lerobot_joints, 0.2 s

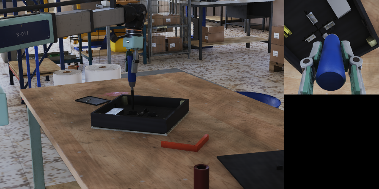R joints -29 92 160 160 1 -99 15, 701 369 210, -13 -4 -99, -25 97 -1, 31. Torso joints 685. Base. Camera 16 -1396 583, 37 90 -25, 92 -39 -2
{"j1.pos": -29.2, "j2.pos": 91.6, "j3.pos": 159.6, "j4.pos": 159.6, "j5.pos": 1.0, "j6.pos": -99.0, "j7.pos": 15.1, "grip.pos": 32, "t1.pos": 685.0, "forward.pos": 0.0, "left.pos": 0.0, "turn_left.pos": 0.0}

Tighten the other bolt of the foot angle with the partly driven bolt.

{"j1.pos": -29.1, "j2.pos": 91.5, "j3.pos": 159.5, "j4.pos": 159.5, "j5.pos": 1.2, "j6.pos": -99.4, "j7.pos": 15.0, "grip.pos": 22, "t1.pos": 685.1, "forward.pos": 0.0, "left.pos": 0.0, "turn_left.pos": 0.0}
